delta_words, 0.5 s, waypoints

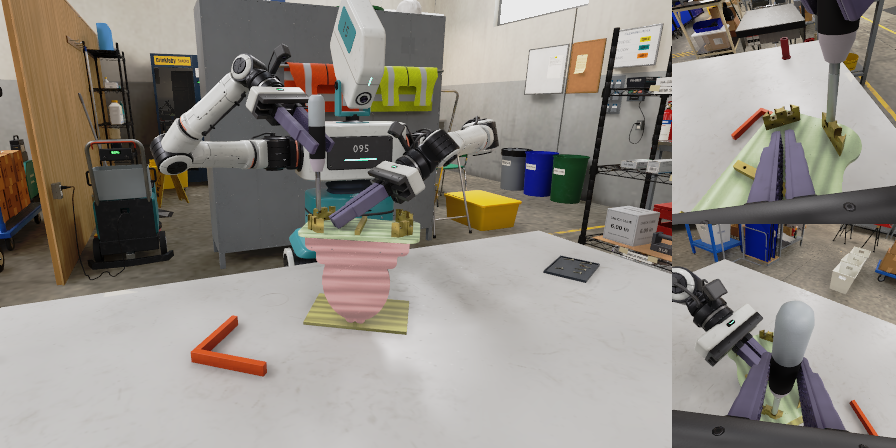R -32 75 836, 61 56 -56, -68 1 -73, 32. L 4 214 792, -81 49 -32, -37 0 93, 5. Base. Camera 409, 0 27 96, 100 0 0

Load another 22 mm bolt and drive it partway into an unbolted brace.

R left 1 down 1 near 1 tipaway 0 close 32 L down 6 tipright 1 open 3 B500500500
